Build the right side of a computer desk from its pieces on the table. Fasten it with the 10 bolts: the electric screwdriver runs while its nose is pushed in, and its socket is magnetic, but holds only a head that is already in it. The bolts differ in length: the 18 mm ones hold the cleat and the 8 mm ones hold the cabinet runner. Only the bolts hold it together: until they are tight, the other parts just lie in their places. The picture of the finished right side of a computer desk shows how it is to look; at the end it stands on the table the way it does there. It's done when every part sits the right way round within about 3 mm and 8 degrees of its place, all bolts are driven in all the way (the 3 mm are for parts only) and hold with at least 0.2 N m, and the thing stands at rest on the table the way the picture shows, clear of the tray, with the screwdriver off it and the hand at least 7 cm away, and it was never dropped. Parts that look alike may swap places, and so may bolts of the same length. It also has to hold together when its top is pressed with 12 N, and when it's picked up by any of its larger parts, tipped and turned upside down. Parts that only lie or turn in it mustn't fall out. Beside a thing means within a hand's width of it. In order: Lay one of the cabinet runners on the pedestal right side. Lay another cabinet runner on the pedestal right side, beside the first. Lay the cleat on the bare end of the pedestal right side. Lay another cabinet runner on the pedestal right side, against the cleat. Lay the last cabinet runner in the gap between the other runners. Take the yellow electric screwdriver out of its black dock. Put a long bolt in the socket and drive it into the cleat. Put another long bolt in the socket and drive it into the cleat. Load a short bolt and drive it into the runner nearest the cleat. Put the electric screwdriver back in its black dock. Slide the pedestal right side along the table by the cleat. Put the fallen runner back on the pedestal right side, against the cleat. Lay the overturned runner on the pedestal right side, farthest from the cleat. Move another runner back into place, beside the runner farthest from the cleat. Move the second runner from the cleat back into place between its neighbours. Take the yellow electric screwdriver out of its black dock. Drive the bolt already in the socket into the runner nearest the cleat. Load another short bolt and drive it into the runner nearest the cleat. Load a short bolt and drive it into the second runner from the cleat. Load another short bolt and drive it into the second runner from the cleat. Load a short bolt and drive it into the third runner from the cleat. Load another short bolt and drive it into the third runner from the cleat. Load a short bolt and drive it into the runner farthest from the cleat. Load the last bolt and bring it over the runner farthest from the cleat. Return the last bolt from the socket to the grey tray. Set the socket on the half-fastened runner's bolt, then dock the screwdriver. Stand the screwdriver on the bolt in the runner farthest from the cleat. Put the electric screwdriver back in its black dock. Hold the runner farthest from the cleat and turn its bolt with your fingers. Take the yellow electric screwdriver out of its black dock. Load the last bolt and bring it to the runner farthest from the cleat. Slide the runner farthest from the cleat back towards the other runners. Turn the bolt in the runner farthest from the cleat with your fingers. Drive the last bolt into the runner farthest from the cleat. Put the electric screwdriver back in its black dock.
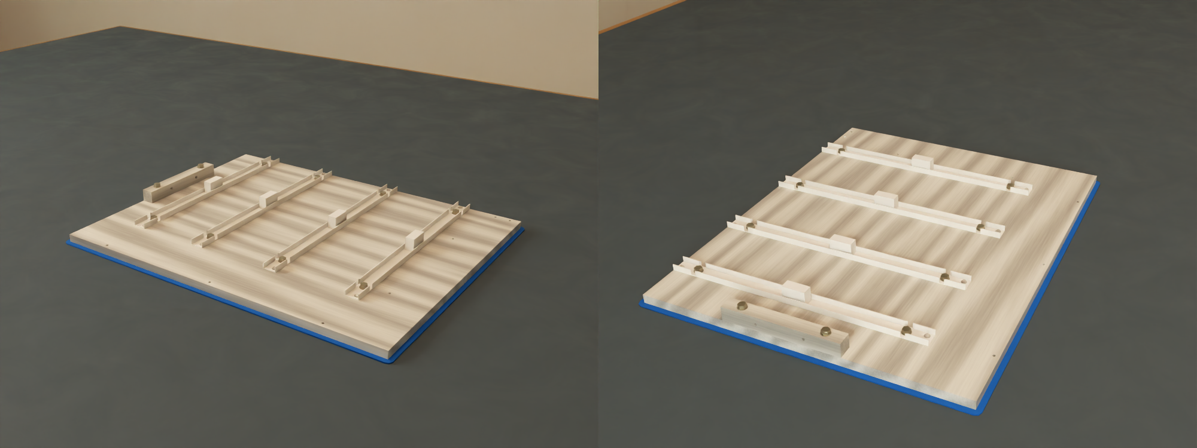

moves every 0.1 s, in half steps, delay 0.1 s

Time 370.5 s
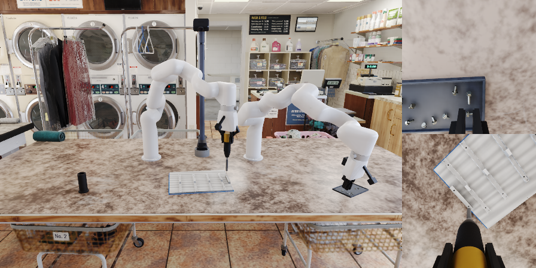C516 R534603585500600501418500558036e452524651 L672646543491598519411500455008e606552603

R500504500
R500502500
R500502500
R500502500
hold
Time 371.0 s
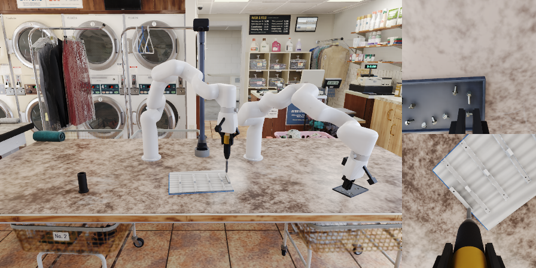C516 R534605585500600501418500558036e452524651 L672646543491598519411500455008e606552603

hold
hold
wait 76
R500500500
R500504500
R500506500
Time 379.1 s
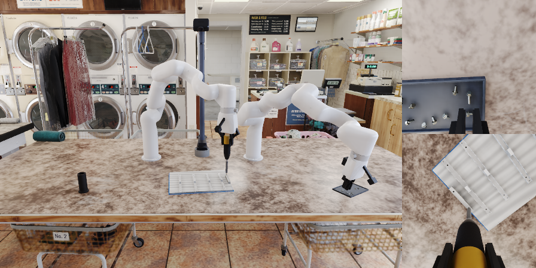C516 R534605585500600501418500558036e452524651 L672646543491598519411500455008e606552603

R500506500
R500504500
R500504500
R500502500
R500500498
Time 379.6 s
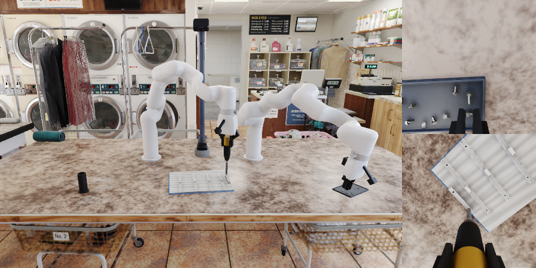C516 R534607585500600501418499558036e453524651 L672646543491598519411500455008e606552603

R500498498
R502498500
R501498502498498500500
hold
R500498502498500500500
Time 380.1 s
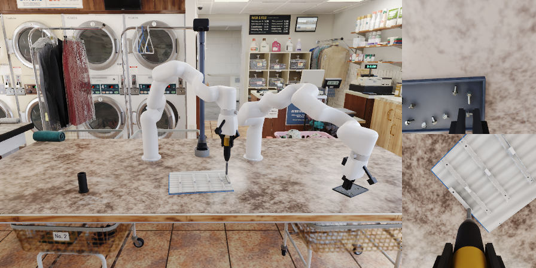C516 R534608585500600501418499557036e453524651 L672646543491598519411500455008e606552603

R498498500
hold
R499498498
hold
R500500498
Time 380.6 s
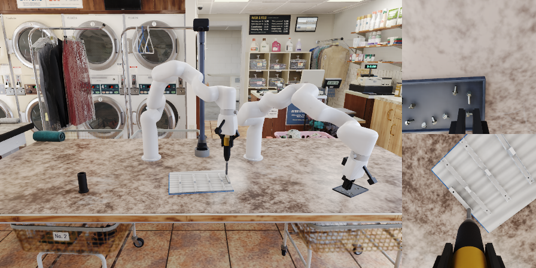C516 R534608585500600500418500557036e452524651 L672646543491598519411500455008e606552603

hold
hold
hold
hold
hold
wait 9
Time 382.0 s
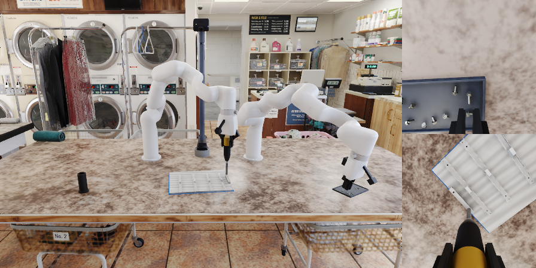C516 R534608585500600500418500557036e453524651 L672646543491598519411500455008e606552603

hold
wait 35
R500500500
R500500502
hold
hold
